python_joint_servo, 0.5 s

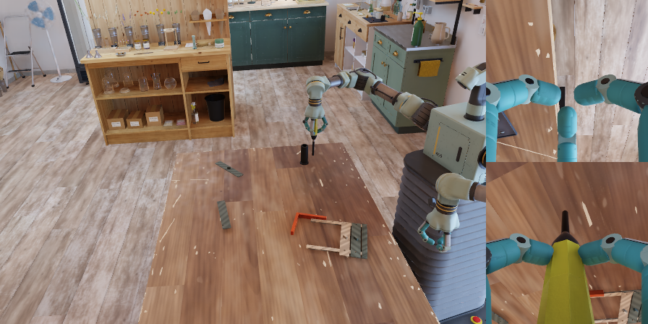R joints 131 70 -124 92 -115 115 48, 438 -491 247, 0 1 -100, -38 92 1, 24, tips 0 -21 132, 17 9 132, -17 10 132. L joints 119 62 -118 131 -110 96 -130, 365 289 176, 0 0 -100, -97 -23 0, 15, tips 0 16 133, 13 -7 133, -14 -8 133. Torso joints 311. Base. Camera 1212 1061 1112, -22 -83 -51, -96 29 -6
right.servo_j([2.282, 1.225, -2.168, 1.603, -2.001, 2.010, 0.829])
right.gripper.move(0.024)
right.move_thumb(0.000, -0.021, 0.132)
right.move_index(0.017, 0.009, 0.132)
right.move_middle(-0.017, 0.010, 0.132)
left.servo_j([2.074, 1.076, -2.059, 2.284, -1.925, 1.669, -2.278])
left.gripper.move(0.015)
left.move_thumb(0.000, 0.016, 0.133)
left.move_index(0.013, -0.007, 0.133)
left.move_middle(-0.014, -0.008, 0.133)
torso.move(0.311)
base.move(0.000, 0.000, 0.000)

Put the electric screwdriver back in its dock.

right.servo_j([2.287, 1.299, -2.138, 1.275, -2.191, 2.183, 0.876])
right.gripper.move(0.010)
right.move_thumb(0.000, -0.011, 0.126)
right.move_index(0.005, 0.000, 0.122)
right.move_middle(-0.004, 0.003, 0.123)
left.servo_j([2.068, 1.076, -2.061, 2.284, -1.929, 1.664, -2.275])
torso.move(0.313)
